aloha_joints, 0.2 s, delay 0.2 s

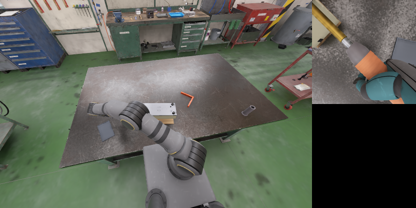R joints -50 57 4 66 -34 52 -95, 488 364 893, 85 -22 -47, -46 10 -88, 0, tips 30 55 86, 17 30 59, 5 29 59. Torso joints 580. Base. Camera 12 146 1543, 58 -12 -81, -20 -98 0
[-0.864, 0.995, 0.066, 1.148, -0.586, 0.909, -1.660, 0.00, 0.030, 0.055, 0.086, 0.017, 0.030, 0.059, 0.005, 0.029, 0.059, 0.580, 0.000, 0.000, 0.000]

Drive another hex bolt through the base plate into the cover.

[-0.862, 0.992, 0.068, 1.154, -0.585, 0.906, -1.662, 0.00, 0.028, 0.058, 0.084, 0.018, 0.038, 0.046, 0.005, 0.039, 0.046, 0.580, 0.000, 0.000, 0.000]
